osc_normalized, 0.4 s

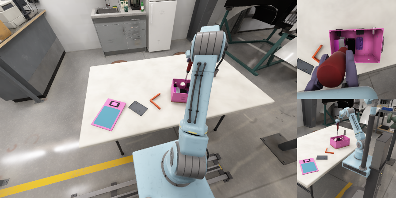R 638 -338 1115, 38 -8 -92, -19 -98 1, 34. Base. Camera 14 165 1568, 61 -16 -78, -25 -97 0

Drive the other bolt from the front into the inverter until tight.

[-0.012, -0.187, -0.355, 0.004, -0.020, -0.118, 1.00, 0.000, 0.000, 0.000]
